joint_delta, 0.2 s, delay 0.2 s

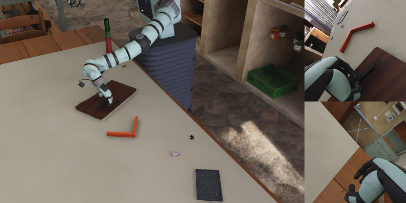R joints 70 93 -42 128 101 -88 84, 472 -286 279, -1 0 -100, 100 0 -1, 7, tips 15 25 91, 15 54 92, 5 36 62. L joints 70 48 -62 40 96 -119 166, 582 463 28, 2 -8 -100, 48 -87 8, 0, tips 14 -30 90, 16 -44 92, 6 -37 56. Torso joints 207. Base. Camera 993 1711 1003, -39 -71 -59, -88 48 0

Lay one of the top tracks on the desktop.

R500500500500500500500499t500500500i500499500m500500499 L499494498490490511493501t500498499i500502498 B500500500
